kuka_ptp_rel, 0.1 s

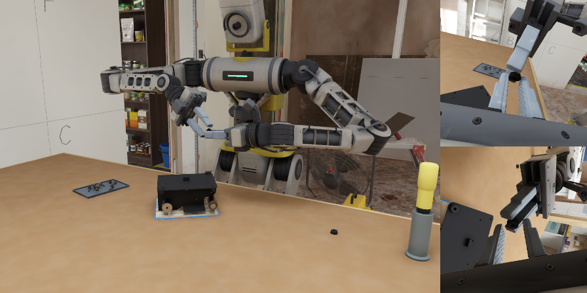R joints 84 43 -88 127 -112 36 -80, 383 37 218, 26 79 -55, 0 57 82, 28. L joints 32 53 -43 113 136 -48 -76, 381 57 204, 0 -100 -9, -100 0 0, 17. Torso joints 360. Base. Camera 1280 602 418, -84 -48 -23, -50 87 0

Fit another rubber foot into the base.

R: PTP_REL {A1 0.11, A2 -0.40, A3 0.11, A4 -0.18, A5 -0.19, A6 0.64, A7 0.95}
R: GRIP(13.0)
L: GRIP(10.9)
